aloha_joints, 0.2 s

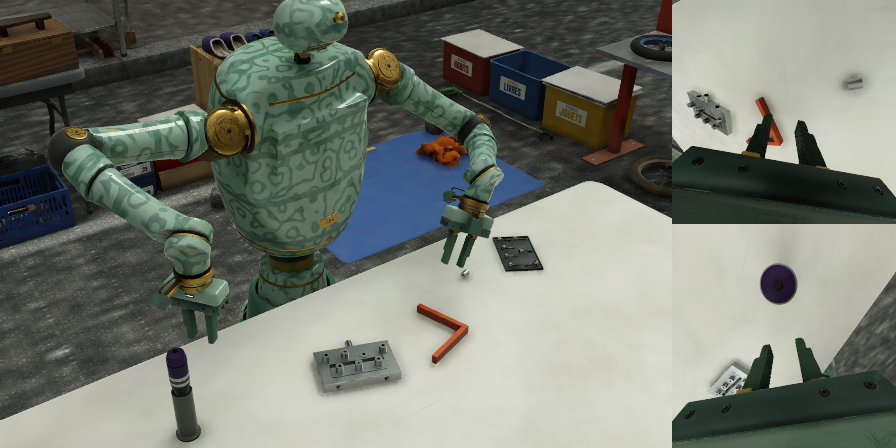R joints 36 105 -44 119 119 -82 -74, 327 -489 193, 1 0 -100, -90 -44 -1, 32. L joints 46 47 -53 114 99 -89 51, 425 142 97, 3 -46 -89, 46 79 -39, 32. Torso joints 313. Base. Camera 1303 -1056 1132, -62 58 -54, 69 72 -1
[0.796, 0.814, -0.920, 1.981, 1.720, -1.551, 0.888, 0.29, 0.626, 1.841, -0.772, 2.069, 2.073, -1.439, -1.294, 0.29, 0.313, 0.000, 0.000, 0.000]

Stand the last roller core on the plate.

[0.711, 0.892, -0.859, 2.011, 1.702, -1.529, 0.474, 0.29, 0.622, 1.833, -0.771, 2.065, 2.067, -1.442, -1.290, 0.29, 0.315, 0.000, 0.000, 0.000]
